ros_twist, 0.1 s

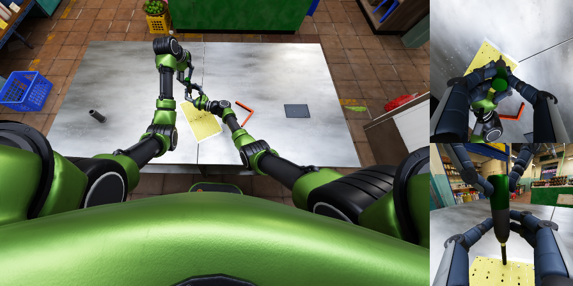R 679 182 887, 76 65 2, 65 -76 2, 23, tips 0 -20 144, 12 20 146, -12 20 145. L 687 186 949, 0 0 -100, 87 -49 0, 18, tips 0 18 143, 12 -16 145, -12 -20 145. Base. Camera 90 4 1577, 36 2 -93, 6 -100 0

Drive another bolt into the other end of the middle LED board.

right_twist: {linear: {x: -0.001, y: -0.002, z: -0.012}, angular: {x: 0.00, y: 0.00, z: 0.00}}
right_gripper: {position: 0.008}
right_thumb: {thumb_x: 0.000, thumb_y: 0.000, thumb_z: 0.000}
right_index: {index_x: 0.000, index_y: 0.000, index_z: 0.000}
right_middle: {middle_x: 0.000, middle_y: 0.000, middle_z: 0.000}
left_twist: {linear: {x: -0.001, y: 0.003, z: -0.011}, angular: {x: 0.00, y: 0.00, z: 0.00}}
left_gripper: {position: 0.004}
left_thumb: {thumb_x: 0.000, thumb_y: 0.000, thumb_z: 0.000}
left_index: {index_x: 0.000, index_y: 0.000, index_z: 0.000}
left_middle: {middle_x: 0.000, middle_y: 0.000, middle_z: 0.000}
cmd_vel: {linear: {x: 0.000, y: 0.000}, angular: {z: 0.00}}
